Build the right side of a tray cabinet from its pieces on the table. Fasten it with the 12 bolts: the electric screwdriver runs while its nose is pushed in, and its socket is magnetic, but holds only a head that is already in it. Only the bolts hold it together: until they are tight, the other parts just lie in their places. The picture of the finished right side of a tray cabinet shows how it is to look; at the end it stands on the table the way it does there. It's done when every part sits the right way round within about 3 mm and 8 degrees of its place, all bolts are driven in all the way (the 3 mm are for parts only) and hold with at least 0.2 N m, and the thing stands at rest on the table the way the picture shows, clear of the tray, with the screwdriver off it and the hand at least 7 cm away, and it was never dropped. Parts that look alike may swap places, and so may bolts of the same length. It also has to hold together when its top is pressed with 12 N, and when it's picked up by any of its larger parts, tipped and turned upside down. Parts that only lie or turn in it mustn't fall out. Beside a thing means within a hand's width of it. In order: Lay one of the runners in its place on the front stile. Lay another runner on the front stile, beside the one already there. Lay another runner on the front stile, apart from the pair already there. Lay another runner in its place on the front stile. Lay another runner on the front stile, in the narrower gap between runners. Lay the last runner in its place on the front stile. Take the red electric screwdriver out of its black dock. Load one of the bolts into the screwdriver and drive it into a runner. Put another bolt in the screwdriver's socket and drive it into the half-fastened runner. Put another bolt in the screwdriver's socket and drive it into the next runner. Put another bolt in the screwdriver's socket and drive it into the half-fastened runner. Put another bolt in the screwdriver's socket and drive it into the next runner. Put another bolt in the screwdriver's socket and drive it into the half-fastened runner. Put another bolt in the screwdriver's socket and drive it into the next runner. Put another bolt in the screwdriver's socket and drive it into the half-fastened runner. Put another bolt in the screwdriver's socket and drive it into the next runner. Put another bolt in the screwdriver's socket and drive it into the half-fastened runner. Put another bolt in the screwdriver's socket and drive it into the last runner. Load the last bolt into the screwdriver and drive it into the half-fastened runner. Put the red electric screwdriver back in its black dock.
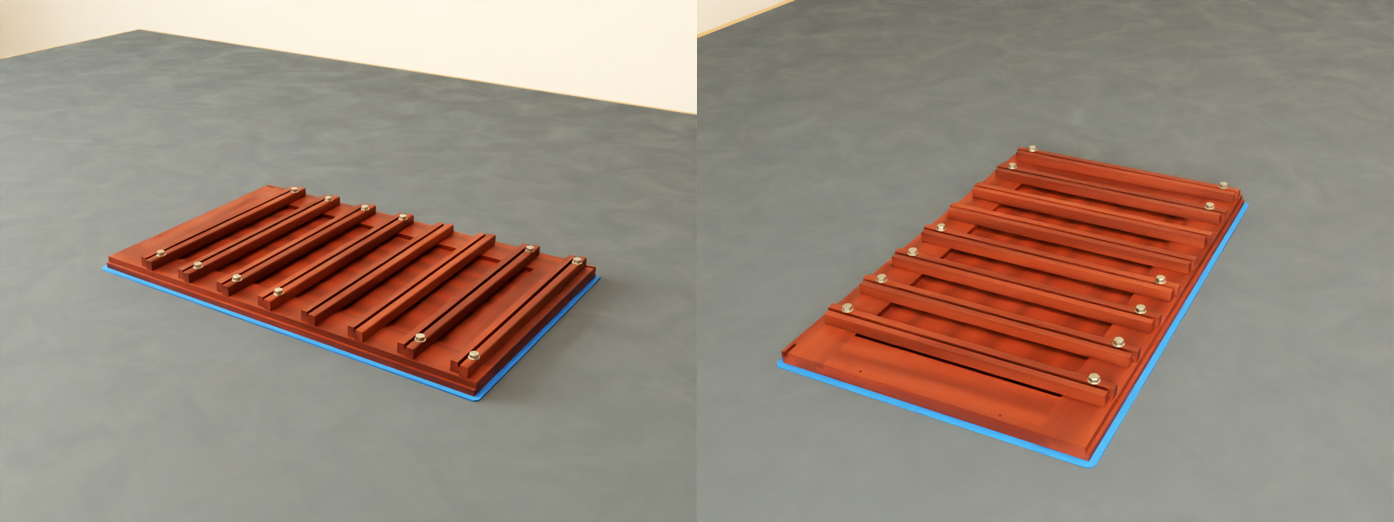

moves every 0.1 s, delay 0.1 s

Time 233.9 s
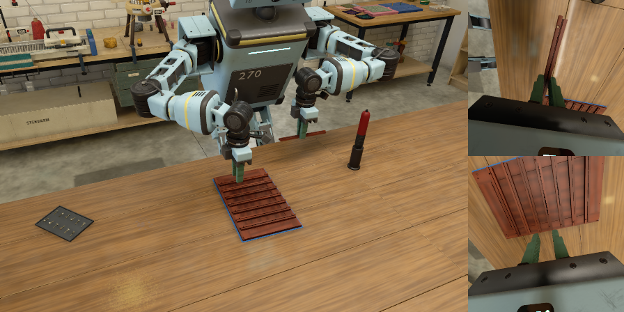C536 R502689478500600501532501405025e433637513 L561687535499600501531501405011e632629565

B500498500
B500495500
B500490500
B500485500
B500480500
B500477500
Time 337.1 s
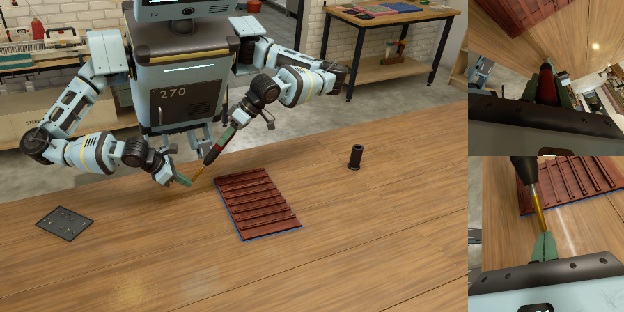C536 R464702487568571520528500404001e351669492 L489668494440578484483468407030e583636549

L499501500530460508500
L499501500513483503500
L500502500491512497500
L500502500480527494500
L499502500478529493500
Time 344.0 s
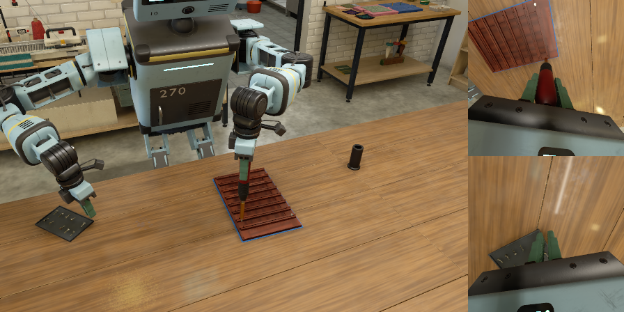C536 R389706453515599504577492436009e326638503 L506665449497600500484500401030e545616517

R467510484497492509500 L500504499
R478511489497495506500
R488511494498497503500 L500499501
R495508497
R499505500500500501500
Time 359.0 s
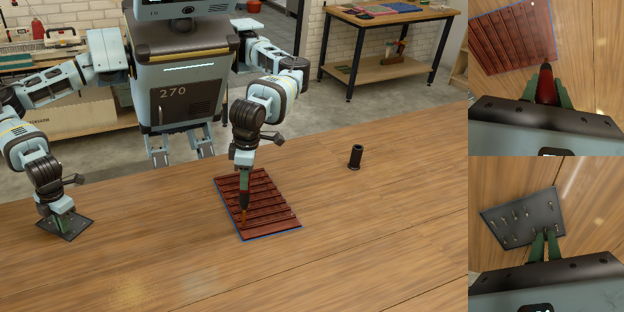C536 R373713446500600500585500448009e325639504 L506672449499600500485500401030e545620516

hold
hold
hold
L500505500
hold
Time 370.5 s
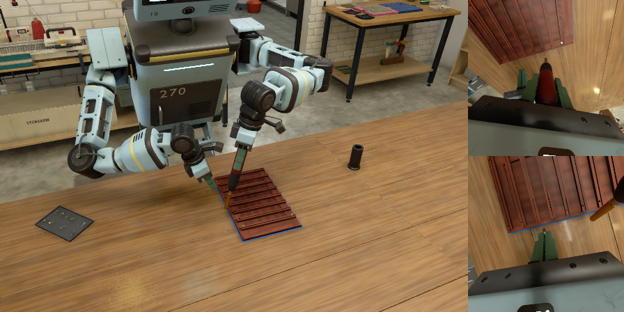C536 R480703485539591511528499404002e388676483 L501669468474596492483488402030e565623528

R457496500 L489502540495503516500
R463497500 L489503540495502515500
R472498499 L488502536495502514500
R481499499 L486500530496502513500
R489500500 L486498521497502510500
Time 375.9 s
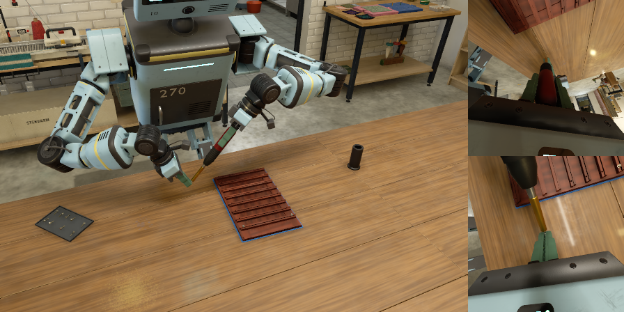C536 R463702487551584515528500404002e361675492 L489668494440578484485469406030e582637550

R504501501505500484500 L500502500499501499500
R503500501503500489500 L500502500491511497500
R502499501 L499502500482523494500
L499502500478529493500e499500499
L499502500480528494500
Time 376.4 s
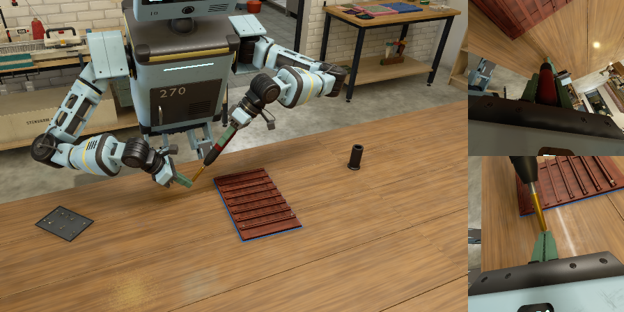C536 R464703487568570519528500404002e354677499 L489668494440579484467458415030e582638550

L500501500497504499500
L499501500517476505500
L499501500528463508500
L499501500530459509500
L499501500531458509500e501495499
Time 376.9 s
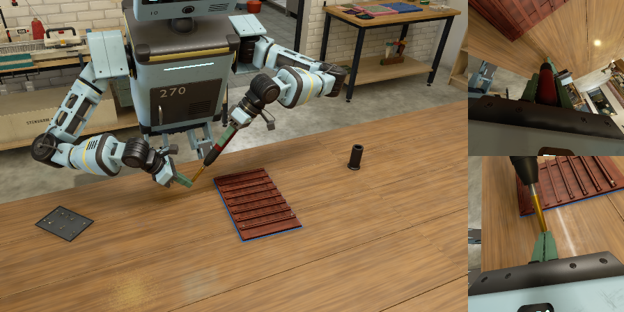C536 R464703487568570520528500404002e354677499 L489668494440579484477464409030e582638549

L500501500529462508500
L500501500510486503500
L500501500489514497500
L499501500479528493500
L499501500478530493500
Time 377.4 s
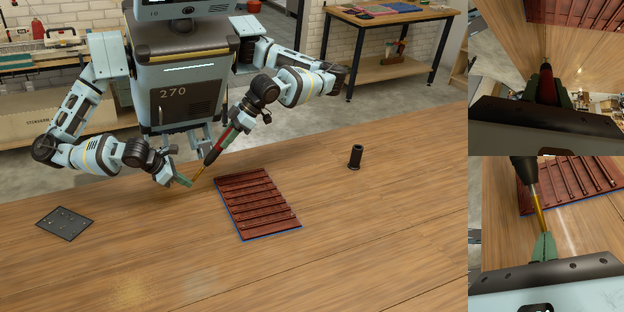C536 R464703487568570520528500404001e354678499 L490668494440578484514491401030e583637550

L499501500486520495500
hold
hold
hold
L500501500499500500500
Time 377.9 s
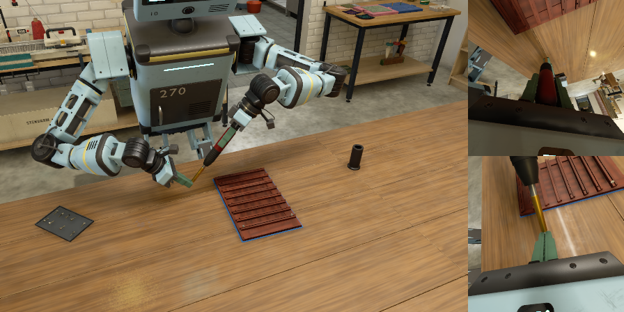C536 R464703487568570520528500404001e354678499 L489668494440579484485470406030e582638549

hold
hold
L499500500
hold
hold
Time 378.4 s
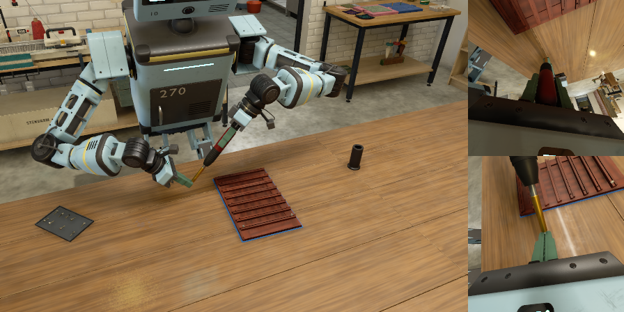C536 R464703487568570520528500404001e354678499 L489668494440579484485469406030e582638550

hold
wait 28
R500500500500500500514
hold
hold
R500501500
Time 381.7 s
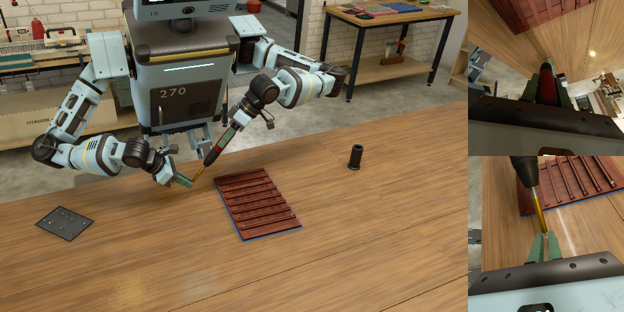C536 R464703487568570520528500404015e354678499 L489669494441579484485469406030e582638549

hold
R499499500 L501499500
R497497499 L503498500
R494495498 L506498501
R491494497500500501495 L508498501501500500500
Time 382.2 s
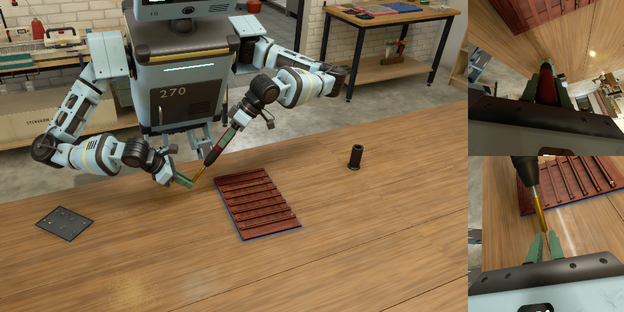C536 R464702487568570520528500404015e353677499 L490668494441579484485469406030e583638550

R485494496498499502500 L510498498501499498500e502493502
R477495494496497503500 L511497493502499496500
R467498491495496505500 L510497486503499493500
R459500490493494507500 L509496479504499490500
R453502488492492508500 L508495473504498487500
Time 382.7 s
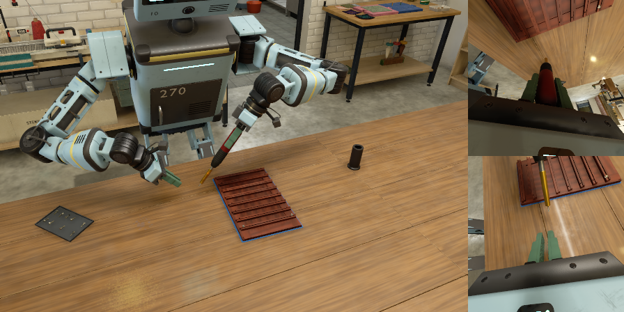C536 R453700484564575518531497405009e345670499 L495668491446583486484474405030e582634548

R450504487491492510500 L508494470505498486500
R449505486491491510500 L508494468505498485500
R449506487491490510500 L508493468505498485500
R448506487492491510500 L508493468504498485500
R448505486492491511500 L508493468504497485500
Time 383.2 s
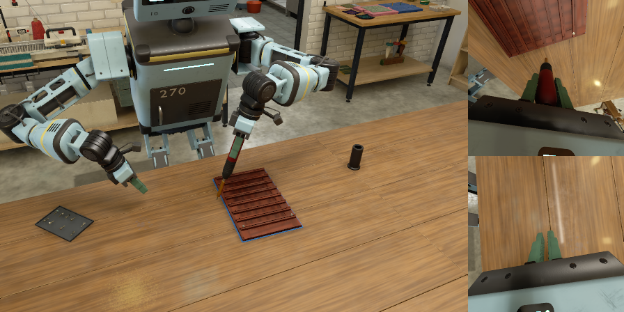C536 R425702478547587514548488413009e330653504 L499665474472596494482488402030e569624532

R448505486492490511500 L507496470504497486500
R448504487493490511500 L506500474503498488500
R448504487494490511500 L505504480502499491500
R448504487494490511500 L504506487501499494500
R447504487494490511500 L503506493501500496500
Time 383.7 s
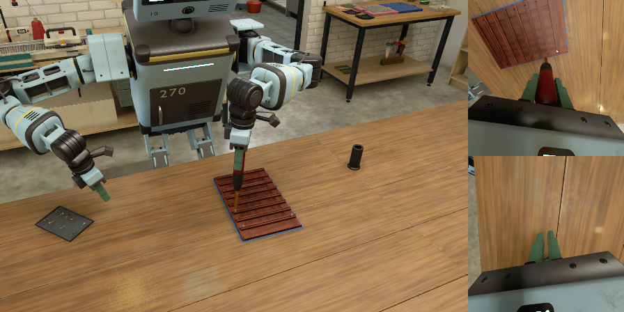C536 R396704471526596508566489425009e321634510 L503664459496600500484499401030e553617520

R448504487495489511500 L501506498
R451506488496490511500 L500505500
R457507490496492510500
R467509492497493507500
R477511494498495505500
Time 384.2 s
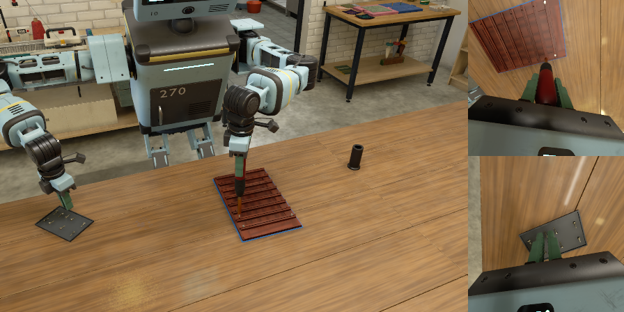C536 R369708464505600502580497440009e318620515 L503668457499600500484500401030e550618519

R487511497
R495509500499499502500
R499505500
R501502500500500500500
hold
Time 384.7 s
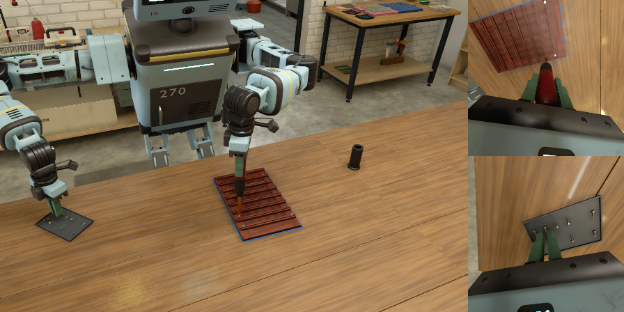C536 R362712463499600500583501444009e318620515 L503668457499600501484500401030e550618519

hold
hold
hold
hold
hold
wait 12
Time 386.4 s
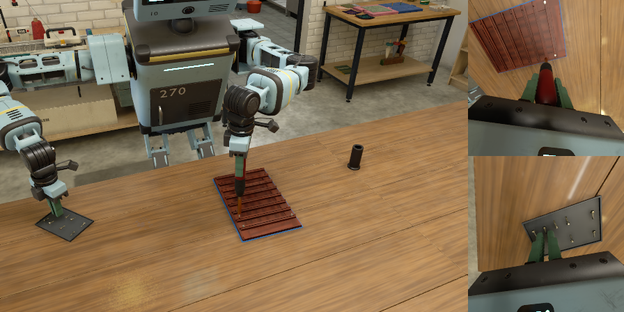C536 R362713463500600500583500444009e318621515 L503668457499600501484500401030e550618519

hold
hold
hold
hold
hold
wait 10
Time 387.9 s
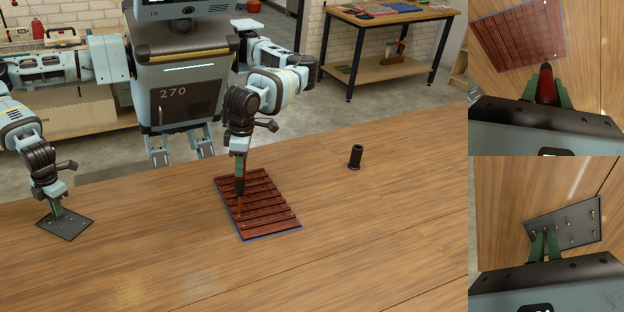C536 R362713463500600500583500444009e318621515 L503668457499600501484500401030e550618519

hold
hold
hold
hold
hold
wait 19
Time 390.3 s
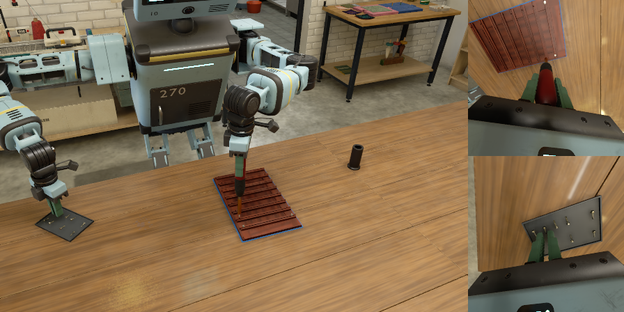C536 R362713463500600500583500444009e318621515 L503668457499600500484500401030e550618519

hold
hold
hold
hold
hold
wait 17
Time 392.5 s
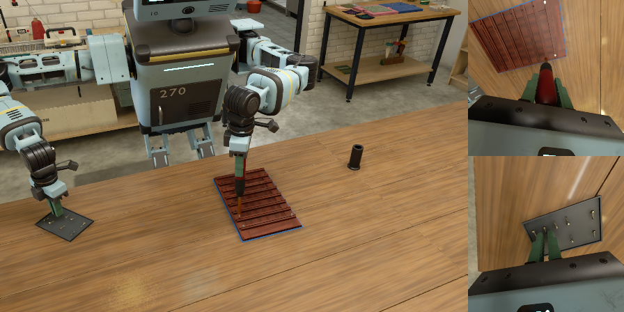C536 R362713463500600500583500444009e318621515 L503668457499600500484500401030e550618519

hold
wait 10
L501500500
L501501500
L500502500
L500502500
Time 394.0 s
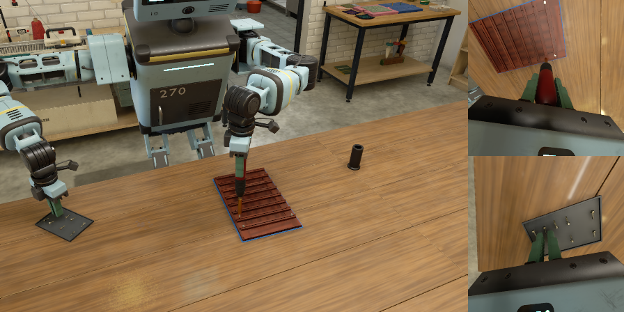C536 R362713463500600500583500444009e318621515 L504668457499600500484500401030e550619519

L500501500
L500500500
L500500500
L500501500
hold
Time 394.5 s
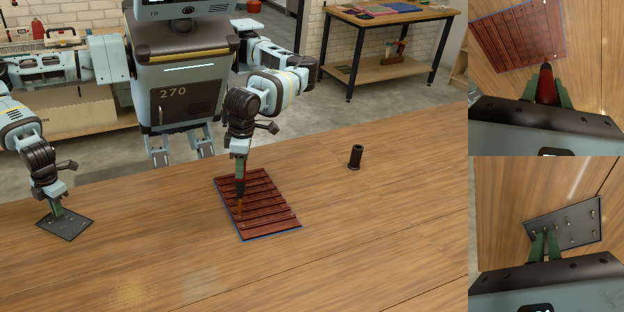C536 R362713463500600500583500444009e318621515 L504669457499600500484500401030e550619519

L500500500
L500501500
hold
L500501500
L500502500
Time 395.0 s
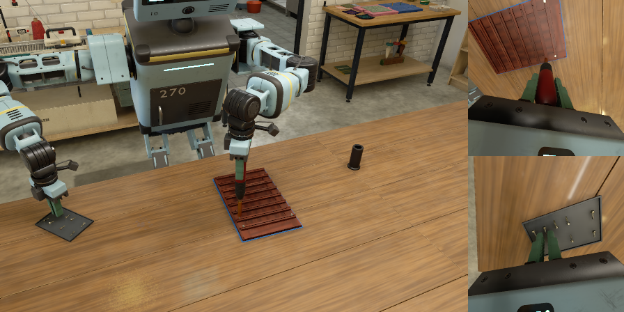C536 R362713463500600500583500444009e318621515 L504670457499600501484500401030e550620519

L500503500
L500502500
L500502500
L500499500
hold
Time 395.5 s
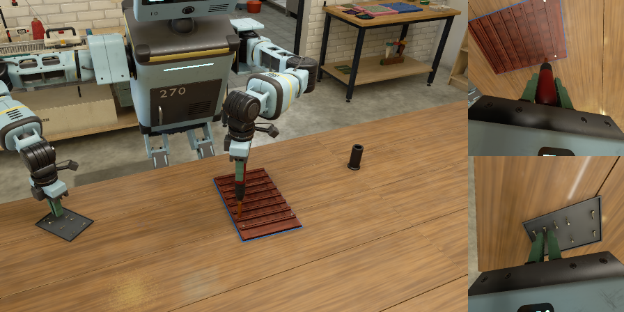C536 R362713463500600500583500444009e318621515 L503671457499600501484500401030e550620519

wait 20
L500500500
L500503500
L500505500
L500506500
hold
hold
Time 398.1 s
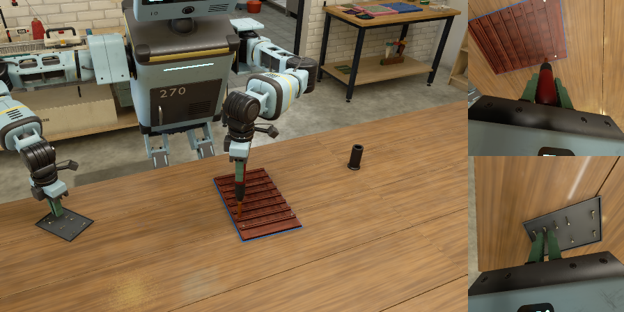C536 R362713463500600500583500444009e318621515 L503672457499600501484500401030e550621519

hold
hold
hold
L500504499
L500505499
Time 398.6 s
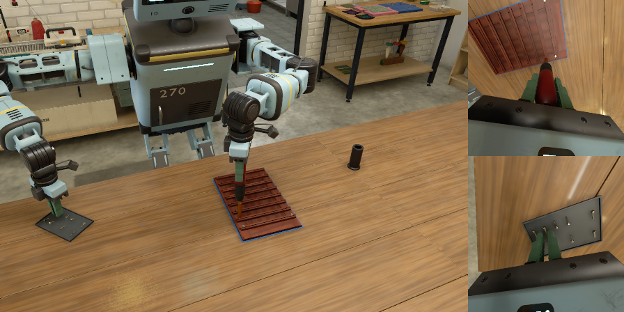C536 R362713463500600500583500444009e318621515 L503672457499600501484500401030e550621519

hold
hold
L500505500
hold
hold
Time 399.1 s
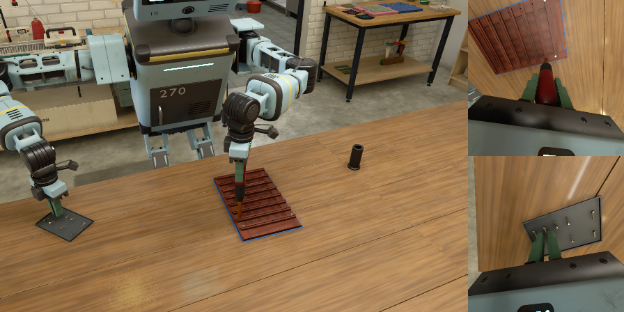C536 R362713463500600500583500444009e318621515 L503672457499600501484501401030e550621518

hold
hold
L500505500
hold
hold
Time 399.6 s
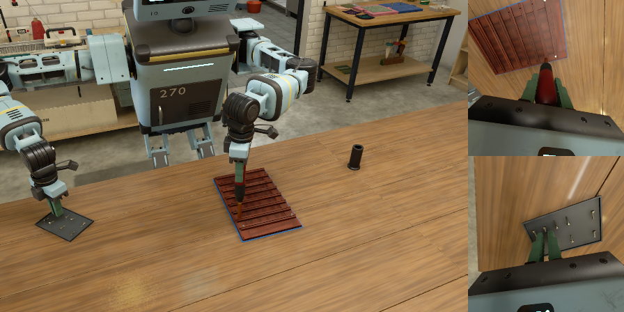C536 R362713463500600500583500444009e318621515 L503672457499600501484501401030e550621518

L501505499
hold
L500505500
hold
R500502500500501500500
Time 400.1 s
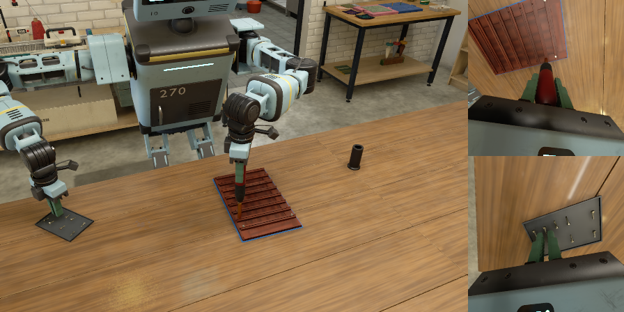C536 R362713463500600500583500444009e318621515 L503673457499600501484501401030e550621518

R500504500500503500500
R500506500500503500500
R500506499 L500505499
R500506499
R500506500 L500505500
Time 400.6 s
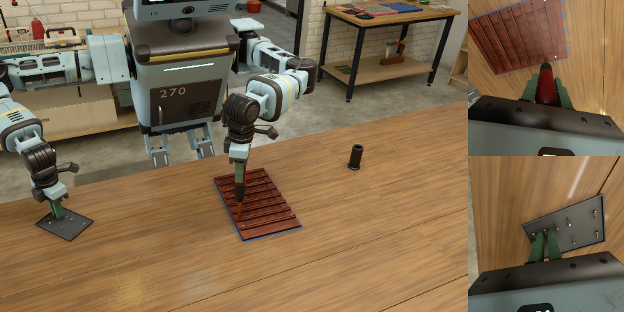C536 R362715463500600500581500441009e318622514 L503673457499600501484501401030e550621518

R500504500
R500502500500500500491
L500506499
hold
hold
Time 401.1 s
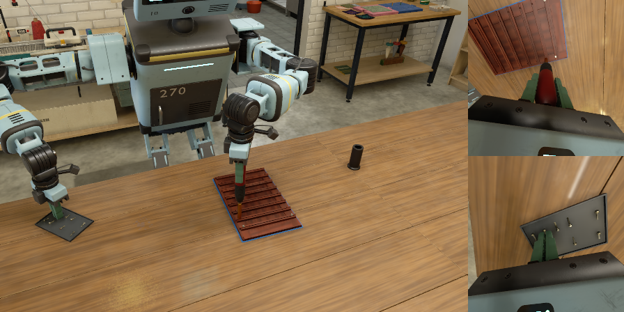C536 R362716463500600500581500441002e318623514 L503673457499600501484501401030e550621518

hold
hold
hold
L500505500
hold
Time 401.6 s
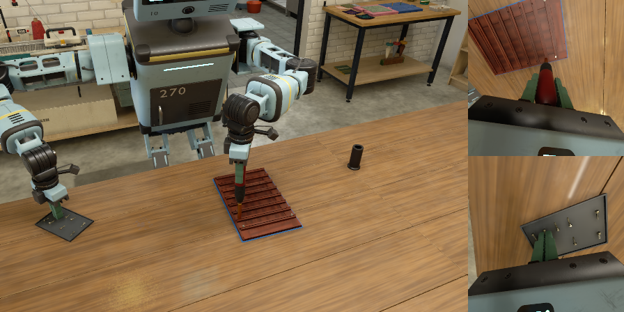C536 R362716463500600500581500441002e318623514 L503673457499600501484501401030e550621518

hold
hold
L500505499
hold
hold
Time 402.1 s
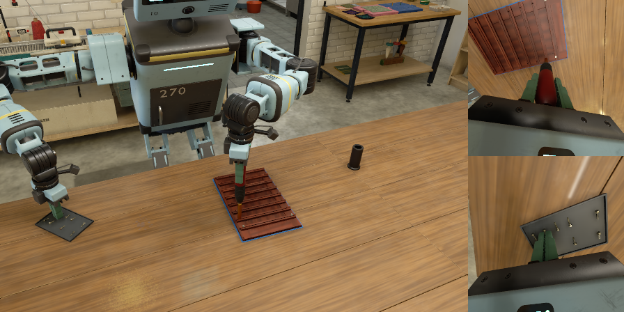C536 R362716463500600500581500441002e318623514 L503673457499600501484501401030e550621518

hold
hold
R500499500
R500495500
R502489500
R504485500
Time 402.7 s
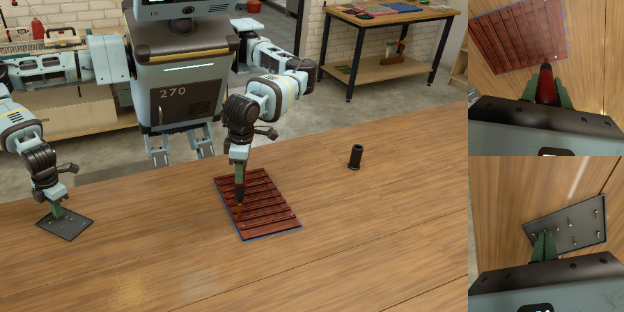C536 R362714463500600500581500441002e318622514 L503673457499600501484501401030e550621518

R510485501500502499500
R520486503501503498500
R532490504501504498500
R542496506502506497500
R548499507502507496500
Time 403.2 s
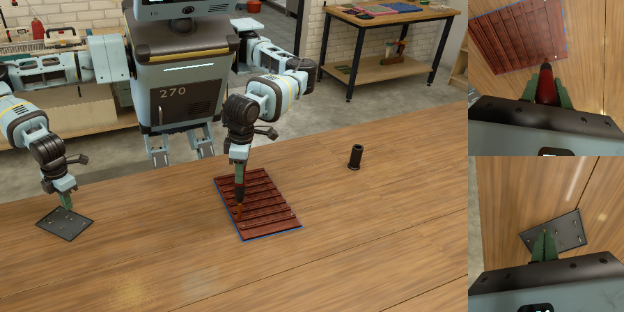C536 R374707465503600501578499437002e318623514 L503673457499600501484501401030e550621518

R552500508502507496500
R554501510502507496500
R554501510502507496500
R553501510502507495500
R553501509502507495500
